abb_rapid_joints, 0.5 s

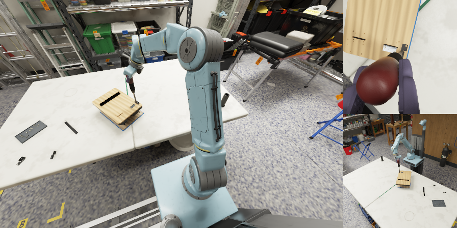R joints 11 31 33 85 -8 56 121, 631 181 294, 23 44 -87, 84 -54 -5, 34. Torso joints 452. Base. Camera 11 159 674, 59 -21 -78, -34 -94 0
MoveAbsJ [10.8,30.5,32.9,84.6,-8.3,56.4,120.5], vmax, fine, tool0;
g_MoveTo 34.2;
Set_torso [452.5];
Set_base [0.0,0.0,0.0];

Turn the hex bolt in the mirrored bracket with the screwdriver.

MoveAbsJ [11.2,30.7,33.3,84.6,-7.7,56.2,120.1], vmax, fine, tool0;
g_MoveTo 25.8;
